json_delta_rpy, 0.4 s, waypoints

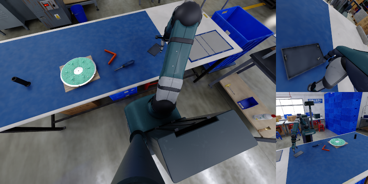R 589 -287 51, -18 11 -98, 84 -49 -21, 53, tips 17 0 124, 15 94 125, 6 43 74. Base. Camera -7 155 721, 34 -12 -93, -33 -95 0

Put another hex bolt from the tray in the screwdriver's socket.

{"arm": {"position": {"x": 0.8, "y": 5.5, "z": -22.0}, "rotation": {"roll": 0.4, "pitch": 0.7, "yaw": 0.2}, "grip": 0.56, "thumb": {"thumb_x": -1.7, "thumb_y": -0.9, "thumb_z": 0.0}, "index": {"index_x": 0.3, "index_y": 1.0, "index_z": -0.1}, "middle": {"middle_x": -0.1, "middle_y": 0.1, "middle_z": -0.2}}}
